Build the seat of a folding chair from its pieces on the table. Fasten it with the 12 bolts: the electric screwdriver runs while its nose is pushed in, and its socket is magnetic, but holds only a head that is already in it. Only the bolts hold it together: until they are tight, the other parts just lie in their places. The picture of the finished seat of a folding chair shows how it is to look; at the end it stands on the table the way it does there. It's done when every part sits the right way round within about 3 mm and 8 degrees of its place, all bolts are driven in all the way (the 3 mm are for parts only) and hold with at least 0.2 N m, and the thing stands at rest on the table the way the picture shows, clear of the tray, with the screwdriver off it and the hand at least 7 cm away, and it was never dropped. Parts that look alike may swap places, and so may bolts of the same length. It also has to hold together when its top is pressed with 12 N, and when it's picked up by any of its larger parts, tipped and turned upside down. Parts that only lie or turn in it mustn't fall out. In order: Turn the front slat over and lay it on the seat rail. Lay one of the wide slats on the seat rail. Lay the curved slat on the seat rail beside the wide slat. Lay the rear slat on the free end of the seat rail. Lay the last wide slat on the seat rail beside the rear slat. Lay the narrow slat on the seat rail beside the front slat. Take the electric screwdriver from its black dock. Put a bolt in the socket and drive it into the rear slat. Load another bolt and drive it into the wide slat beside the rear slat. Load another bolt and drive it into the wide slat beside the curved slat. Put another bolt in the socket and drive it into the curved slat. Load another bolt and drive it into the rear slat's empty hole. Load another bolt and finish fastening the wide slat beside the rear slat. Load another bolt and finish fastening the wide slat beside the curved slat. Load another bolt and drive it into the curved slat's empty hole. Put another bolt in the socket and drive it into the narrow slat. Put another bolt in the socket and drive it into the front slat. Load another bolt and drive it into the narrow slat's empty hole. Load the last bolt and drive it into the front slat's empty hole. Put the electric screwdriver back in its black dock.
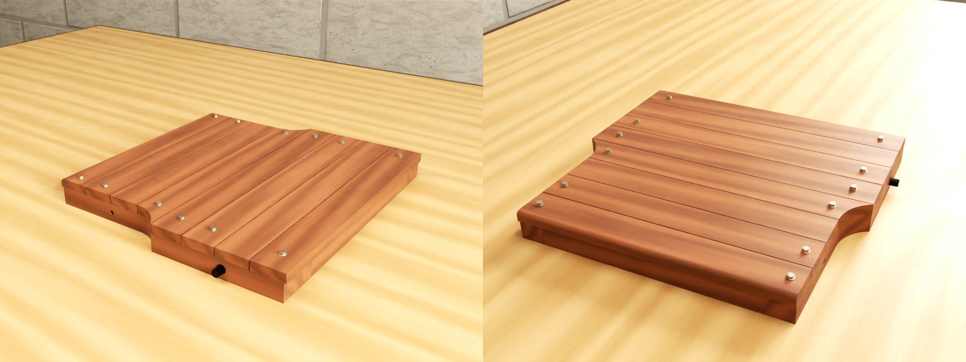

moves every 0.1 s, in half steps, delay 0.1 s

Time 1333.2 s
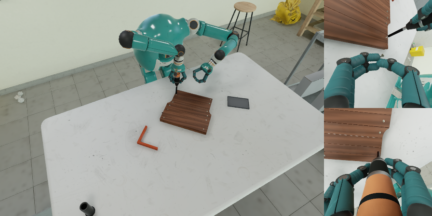C550 R523727500500600500403500523025t500478645i512522646m488519646e453645492 L557742516434567466425442532000t500506628i512496629m488496630e634708600

R500506502
R500508502
R500506500
R500506500e504498501
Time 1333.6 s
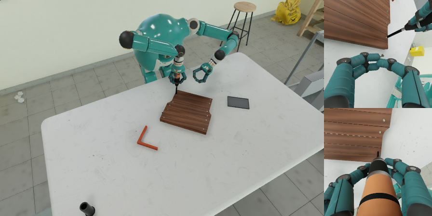C550 R523729500500600500403500523025t500478645i512522646m488519646e453646491 L557742516434567466425442532000t500506628i512496629m488496630e634708600

R500510500
R500514500i500484495
R498516500m500492498
R498516500
